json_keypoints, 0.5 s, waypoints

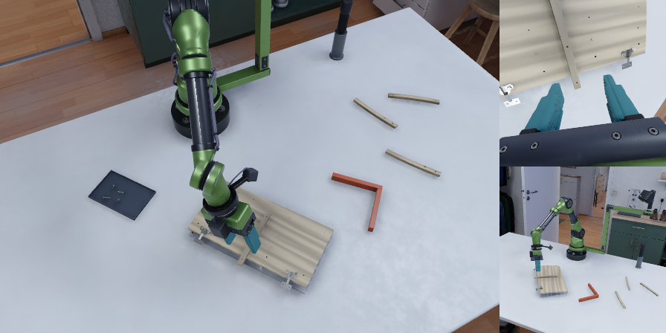R 464 -88 106, 24 19 -95, 78 54 31, 56. Camera 854 -260 967, -53 26 -81, 45 90 0
{"arm": {"points": [435.2, -111.1, 220.5, 434.5, -108.9, 94.7, 494.2, -68.0, 118.1]}}

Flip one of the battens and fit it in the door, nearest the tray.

{"arm": {"points": [460.6, -78.9, 219.4, 429.4, -100.7, 99.4, 491.5, -56.8, 99.3]}}
